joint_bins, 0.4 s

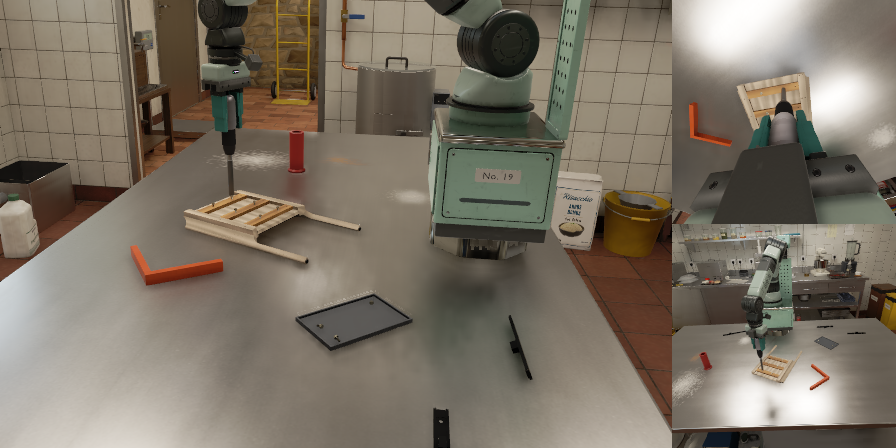R joints -17 46 -31 95 30 49 -1, 520 -64 198, -1 0 -100, -43 -90 1, 35. Camera 167 1158 469, 9 -93 -36, -99 -11 3

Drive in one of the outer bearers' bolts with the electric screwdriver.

129 130 130 128 129 125 127 0
